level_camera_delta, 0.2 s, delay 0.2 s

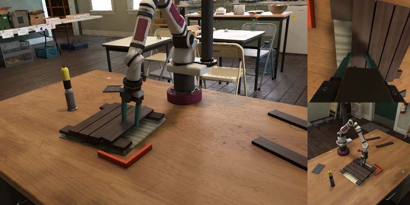R -121 457 929, -16 98 9, -85 -19 50, 47. Camera 506, -3 38 92, 100 7 0

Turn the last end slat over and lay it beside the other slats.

R500500500500500500511
